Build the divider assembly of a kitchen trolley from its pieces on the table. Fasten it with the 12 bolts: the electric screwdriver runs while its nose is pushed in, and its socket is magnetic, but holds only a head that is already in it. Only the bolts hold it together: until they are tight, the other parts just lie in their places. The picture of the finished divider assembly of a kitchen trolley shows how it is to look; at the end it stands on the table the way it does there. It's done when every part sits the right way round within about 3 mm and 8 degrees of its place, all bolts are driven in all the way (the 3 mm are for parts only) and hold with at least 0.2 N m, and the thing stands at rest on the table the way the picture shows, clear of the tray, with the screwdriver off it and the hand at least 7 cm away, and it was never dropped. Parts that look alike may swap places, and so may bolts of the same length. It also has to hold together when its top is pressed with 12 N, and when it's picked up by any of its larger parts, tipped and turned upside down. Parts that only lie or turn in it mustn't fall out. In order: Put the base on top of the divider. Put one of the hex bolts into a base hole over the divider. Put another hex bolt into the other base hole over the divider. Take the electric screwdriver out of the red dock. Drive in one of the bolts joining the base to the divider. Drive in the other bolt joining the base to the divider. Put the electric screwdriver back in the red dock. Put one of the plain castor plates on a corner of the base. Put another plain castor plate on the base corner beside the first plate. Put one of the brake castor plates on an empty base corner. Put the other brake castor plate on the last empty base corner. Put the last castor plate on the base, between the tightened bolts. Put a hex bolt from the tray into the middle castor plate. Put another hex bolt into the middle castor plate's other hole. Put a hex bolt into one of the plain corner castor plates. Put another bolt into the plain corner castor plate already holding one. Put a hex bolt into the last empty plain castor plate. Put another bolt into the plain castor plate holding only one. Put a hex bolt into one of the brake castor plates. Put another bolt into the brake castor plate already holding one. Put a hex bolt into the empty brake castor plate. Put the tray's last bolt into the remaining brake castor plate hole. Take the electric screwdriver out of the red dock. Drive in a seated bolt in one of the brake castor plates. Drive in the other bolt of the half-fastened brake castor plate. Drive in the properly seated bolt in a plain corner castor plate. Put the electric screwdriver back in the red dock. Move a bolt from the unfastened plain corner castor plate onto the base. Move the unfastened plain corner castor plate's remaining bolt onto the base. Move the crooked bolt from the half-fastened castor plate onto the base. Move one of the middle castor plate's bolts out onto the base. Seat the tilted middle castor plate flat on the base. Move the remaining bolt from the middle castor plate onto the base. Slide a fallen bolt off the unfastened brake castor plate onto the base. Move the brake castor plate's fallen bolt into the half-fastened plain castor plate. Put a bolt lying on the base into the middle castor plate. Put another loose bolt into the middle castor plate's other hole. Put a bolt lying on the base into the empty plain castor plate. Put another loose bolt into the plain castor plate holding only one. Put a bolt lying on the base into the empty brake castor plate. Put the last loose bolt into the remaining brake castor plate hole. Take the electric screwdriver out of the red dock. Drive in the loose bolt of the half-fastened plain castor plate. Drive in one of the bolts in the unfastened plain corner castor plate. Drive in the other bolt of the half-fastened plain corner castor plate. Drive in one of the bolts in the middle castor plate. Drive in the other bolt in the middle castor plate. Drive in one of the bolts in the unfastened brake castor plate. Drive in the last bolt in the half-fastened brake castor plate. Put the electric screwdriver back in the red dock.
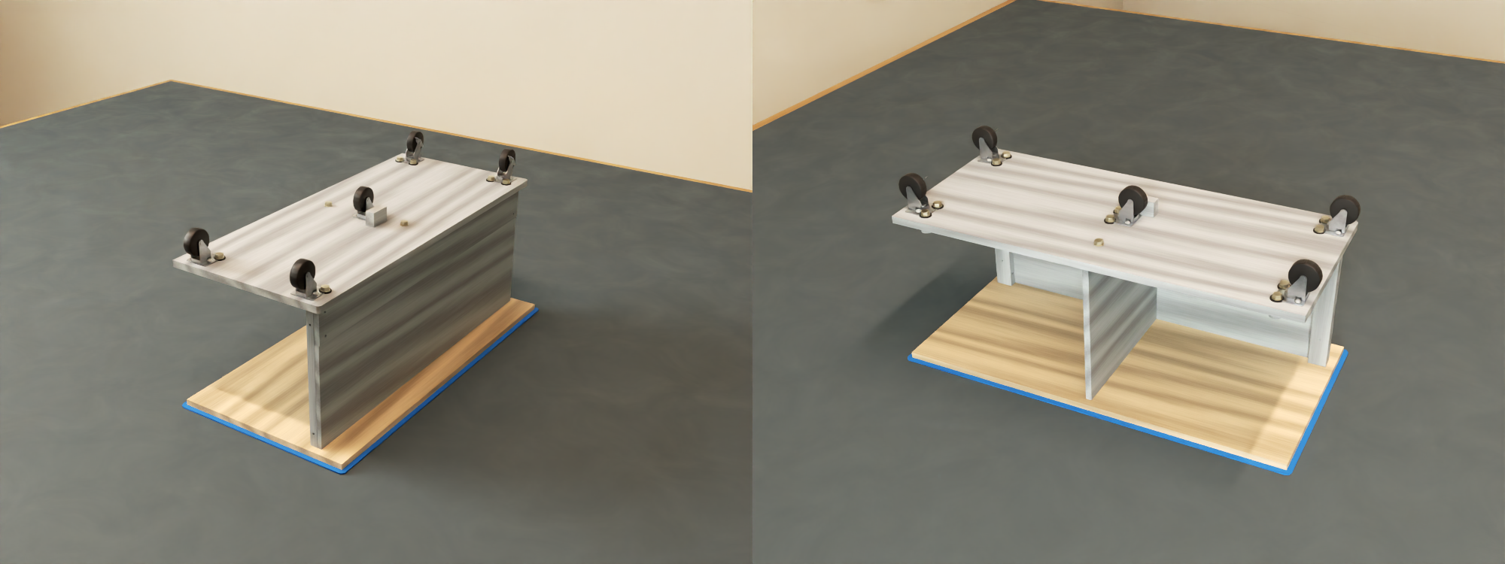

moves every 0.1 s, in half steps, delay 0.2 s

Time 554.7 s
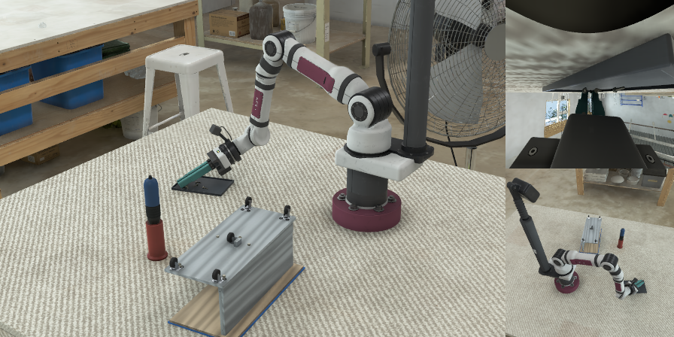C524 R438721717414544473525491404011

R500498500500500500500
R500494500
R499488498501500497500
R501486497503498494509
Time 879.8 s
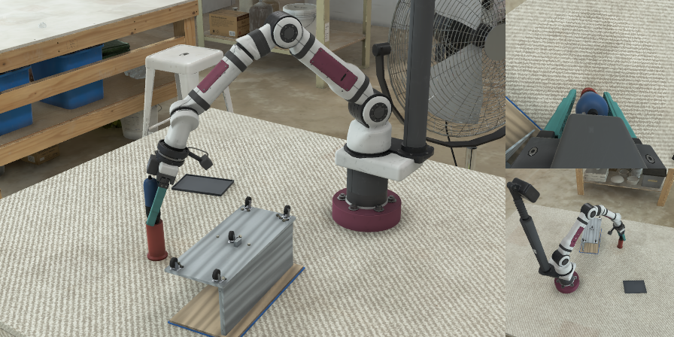C524 R430698627463593495487500599052

R527448503499502498500
R532442500498508497503
R532450495495518491500
R529462490490530487500
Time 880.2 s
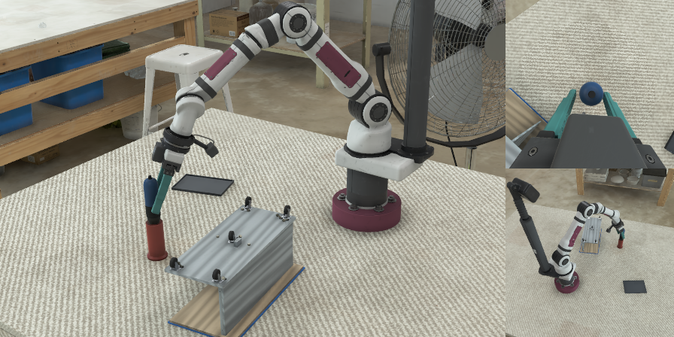C524 R434690627463593495487500599052

R526478481487542482495
R524490470485552478500
R519496457484558479500
R512496445485562481500
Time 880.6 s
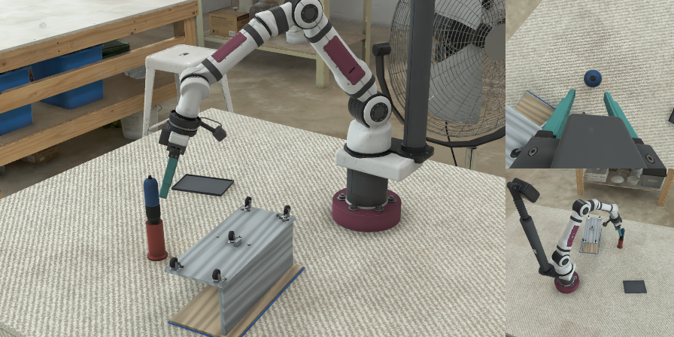C524 R441682626470595496508507599051

R509498435486564483500
R506498427488564486500
R505498425489564488500
R507498424488566491500
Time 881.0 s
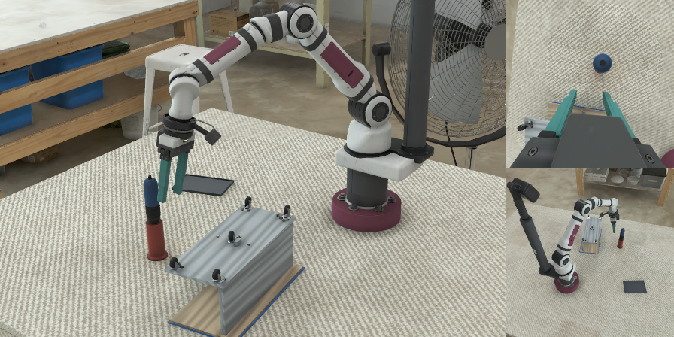C524 R444681615482598497552512584050

R507498424489566493500
R507496424489564493500
R510496425488564491500
R513496426489566493500
